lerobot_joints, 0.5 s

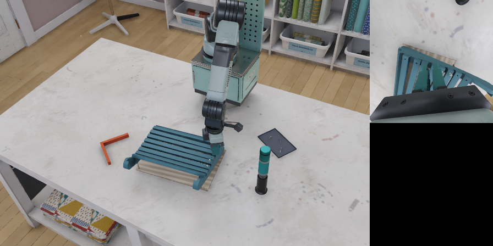R joints -37 47 -16 101 19 36 64, 443 180 131, -2 -2 -100, 80 60 -3, 13. Camera 1338 678 1272, -59 -41 -69, -51 85 -7
{"j1.pos": -37.0, "j2.pos": 47.4, "j3.pos": -15.8, "j4.pos": 100.8, "j5.pos": 18.9, "j6.pos": 36.3, "j7.pos": 63.8, "grip.pos": 13}

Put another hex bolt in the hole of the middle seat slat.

{"j1.pos": -36.4, "j2.pos": 43.4, "j3.pos": -7.0, "j4.pos": 109.1, "j5.pos": 7.4, "j6.pos": 29.2, "j7.pos": 40.0, "grip.pos": 13}
